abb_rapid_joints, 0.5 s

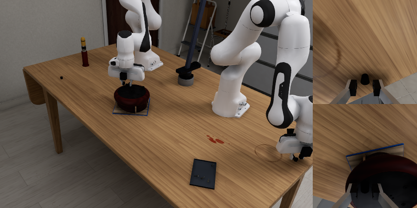R joints 17 12 21 145 -9 25 14, 415 -63 107, 1 1 -100, -53 85 1, 24. L joints -65 24 -10 144 18 13 -38, 149 805 25, 0 1 -100, -80 59 0, 28. Camera 1236 1090 859, -57 -63 -53, -75 66 3
T_ROB_R: MoveAbsJ [17.1,11.6,21.2,144.7,-9.0,24.5,14.0], vmax, fine, tool0;
T_ROB_R: g_MoveTo 24.4;
T_ROB_L: MoveAbsJ [-65.3,24.3,-9.9,143.5,17.6,13.0,-37.8], vmax, fine, tool0;
T_ROB_L: g_MoveTo 28.0;

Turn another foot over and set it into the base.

T_ROB_L: MoveAbsJ [-65.9,25.4,-9.1,143.2,18.1,12.2,-38.2], vmax, fine, tool0;
